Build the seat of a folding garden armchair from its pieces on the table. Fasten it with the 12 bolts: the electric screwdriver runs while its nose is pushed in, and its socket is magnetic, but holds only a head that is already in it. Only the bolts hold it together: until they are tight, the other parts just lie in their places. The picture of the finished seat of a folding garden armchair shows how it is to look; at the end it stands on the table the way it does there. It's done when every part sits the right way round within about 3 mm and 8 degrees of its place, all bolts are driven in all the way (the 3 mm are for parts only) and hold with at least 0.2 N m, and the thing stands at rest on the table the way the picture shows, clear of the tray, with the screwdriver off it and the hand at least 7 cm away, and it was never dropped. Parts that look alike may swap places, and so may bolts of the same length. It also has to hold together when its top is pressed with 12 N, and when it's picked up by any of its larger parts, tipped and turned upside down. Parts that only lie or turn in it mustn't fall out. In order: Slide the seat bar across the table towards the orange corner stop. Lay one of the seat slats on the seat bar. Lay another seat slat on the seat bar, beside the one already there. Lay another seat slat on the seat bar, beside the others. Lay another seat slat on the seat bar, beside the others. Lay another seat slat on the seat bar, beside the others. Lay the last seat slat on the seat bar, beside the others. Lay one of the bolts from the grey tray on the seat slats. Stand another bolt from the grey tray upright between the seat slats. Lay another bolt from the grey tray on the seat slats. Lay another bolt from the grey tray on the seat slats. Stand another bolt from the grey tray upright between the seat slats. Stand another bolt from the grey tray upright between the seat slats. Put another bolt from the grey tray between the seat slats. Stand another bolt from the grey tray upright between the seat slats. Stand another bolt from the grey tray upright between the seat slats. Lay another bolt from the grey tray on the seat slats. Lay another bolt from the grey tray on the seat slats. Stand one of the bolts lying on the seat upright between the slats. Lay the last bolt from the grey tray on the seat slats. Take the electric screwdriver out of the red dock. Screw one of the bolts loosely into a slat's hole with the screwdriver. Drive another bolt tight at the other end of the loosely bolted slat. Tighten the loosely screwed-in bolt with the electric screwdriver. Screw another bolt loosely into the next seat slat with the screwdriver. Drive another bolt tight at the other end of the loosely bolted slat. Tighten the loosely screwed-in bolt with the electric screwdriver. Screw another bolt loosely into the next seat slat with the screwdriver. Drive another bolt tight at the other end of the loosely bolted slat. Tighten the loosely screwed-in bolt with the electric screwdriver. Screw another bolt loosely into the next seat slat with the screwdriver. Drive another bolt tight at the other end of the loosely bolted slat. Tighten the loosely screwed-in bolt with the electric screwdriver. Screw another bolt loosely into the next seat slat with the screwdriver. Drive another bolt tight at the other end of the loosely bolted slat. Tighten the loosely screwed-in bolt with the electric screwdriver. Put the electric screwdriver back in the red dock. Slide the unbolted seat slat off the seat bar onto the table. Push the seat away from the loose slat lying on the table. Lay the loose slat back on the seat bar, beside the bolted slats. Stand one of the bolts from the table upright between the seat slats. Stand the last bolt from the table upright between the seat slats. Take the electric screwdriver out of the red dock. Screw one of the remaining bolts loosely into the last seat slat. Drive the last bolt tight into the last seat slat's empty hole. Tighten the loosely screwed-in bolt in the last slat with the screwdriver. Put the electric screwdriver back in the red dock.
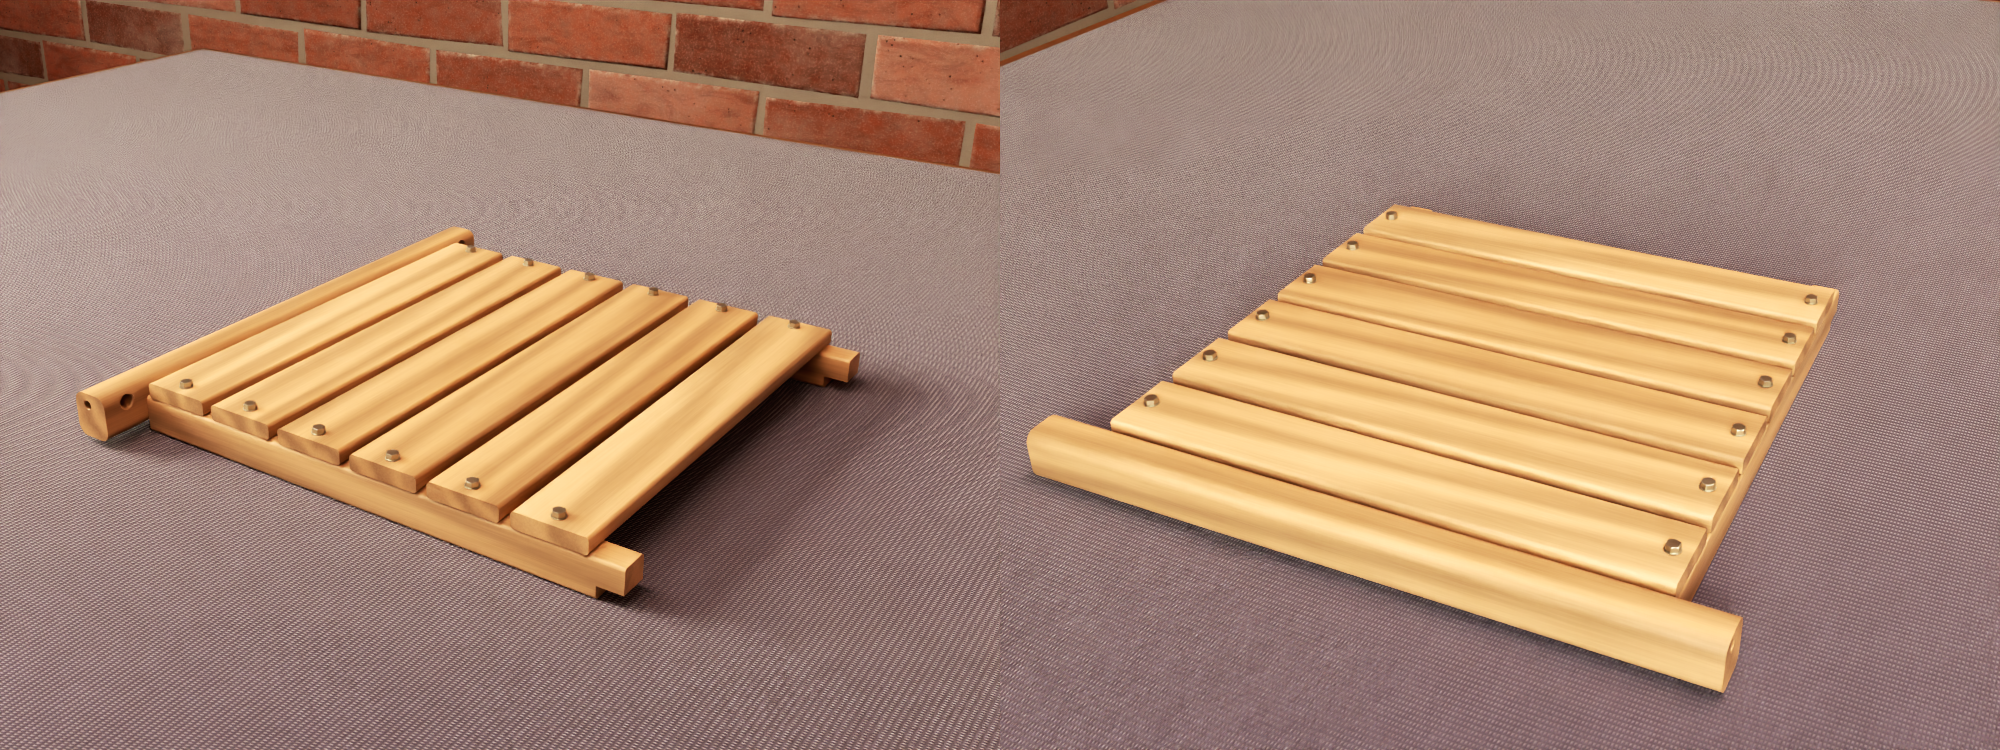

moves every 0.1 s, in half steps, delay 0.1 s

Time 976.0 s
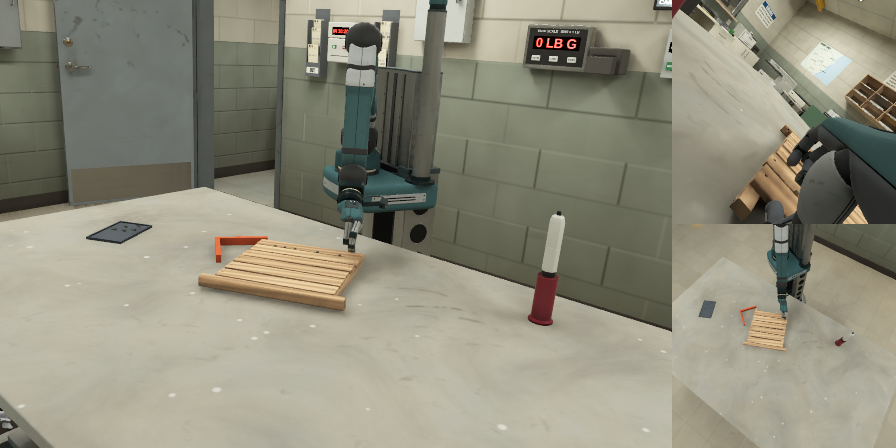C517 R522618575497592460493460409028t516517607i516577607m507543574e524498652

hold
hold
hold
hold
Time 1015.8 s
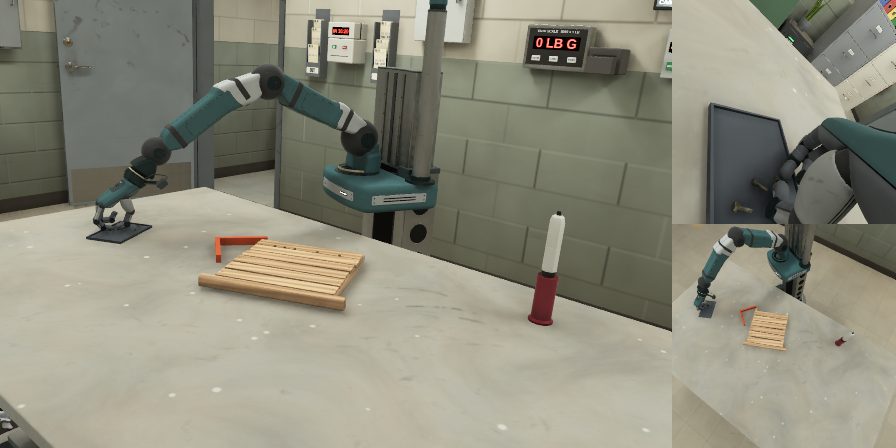C517 R368625616495600505415498447000t517536607i519557607m506543574e461528667

hold
hold
hold
Rt500504500i500496501
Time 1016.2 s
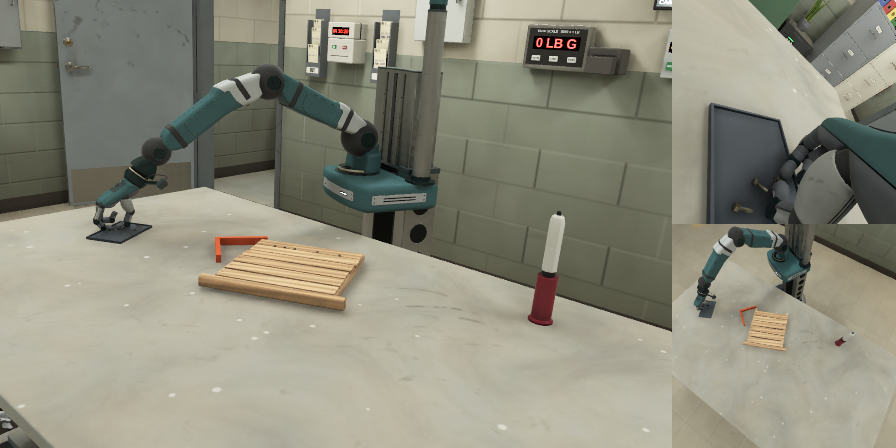C517 R368625616495600504415498447000t517536606i518557608m506543574e461528667

Rt500505500
R500508502i500495500
Rt500504500i500496500
R502508502t500500499i500499499
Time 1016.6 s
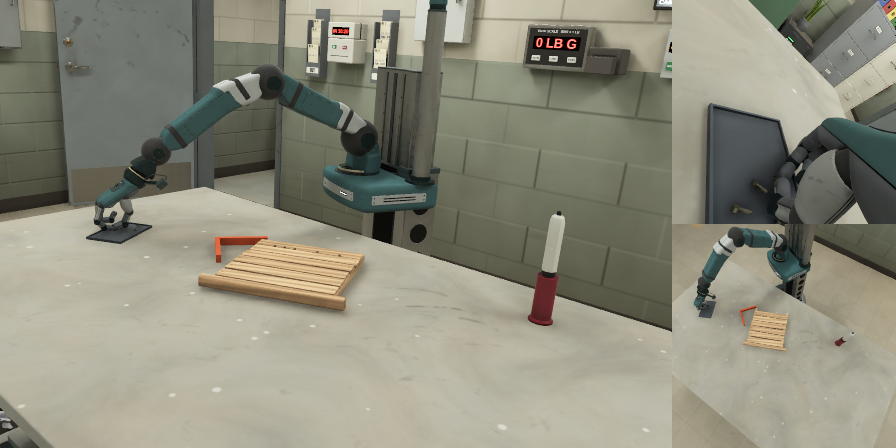C517 R368625616495600504415498447000t517540607i519554608m506543574e461528667

Rt501502498i501497499m500500499
Rt501504497i501495498m501500497
hold
Rm500500497
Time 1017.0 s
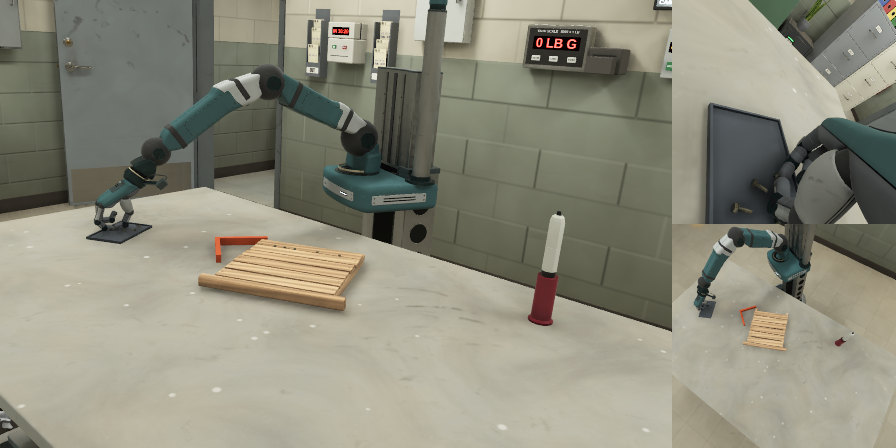C517 R368625616495600504415498447000t518540606i519553607m506543572e461528667

Rt500503498i500497499m500500497
Rm500500497
Rm500500497
Rm500501498
hold
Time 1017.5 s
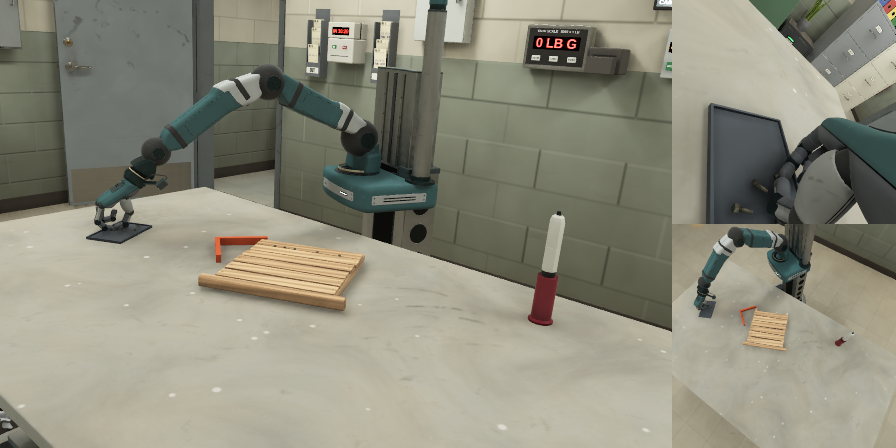C517 R368625616495600504415498447000t518540606i519553607m507544567e461528667

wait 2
R500504502
R500498502
R500492502
R498488500
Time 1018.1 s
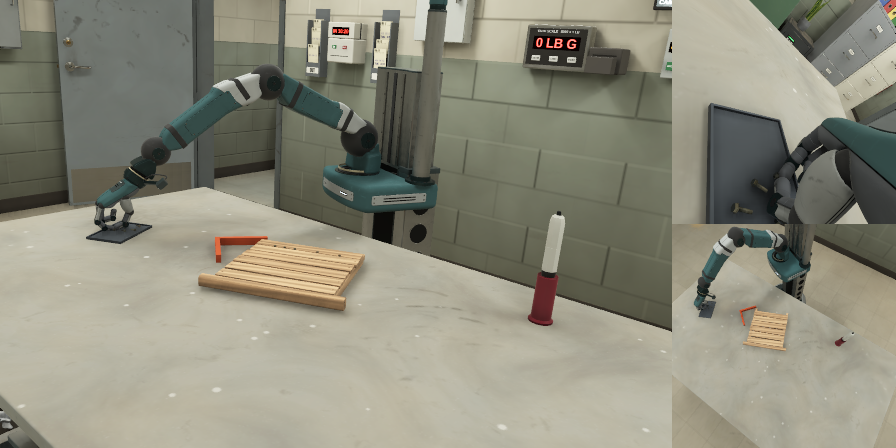C517 R368625616495600505415498447000t518540606i519553607m507544567e461528667

R498484500
R500480500t500504498m500500499
R502484502i501496498m500500498
Rm500500497
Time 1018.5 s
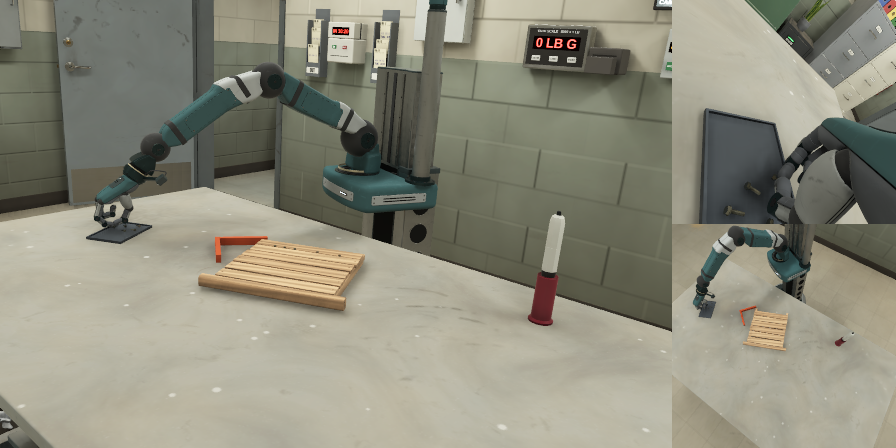C517 R368622616495600505415498447000t518540606i519553608m507544566e462527667

R500498500m500501498
Rm500501498
hold
hold
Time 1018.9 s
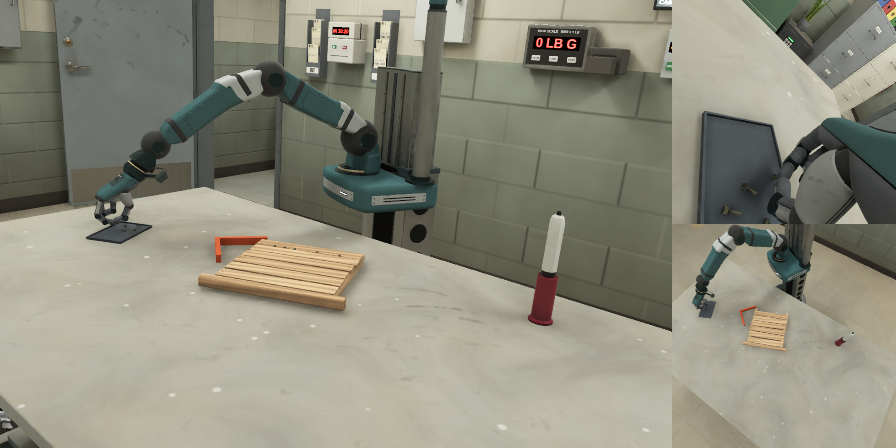C517 R368621616495600505415499447000t518540606i519553608m507545563e462526667

R500506500
R500512500
R500514498
R500514498
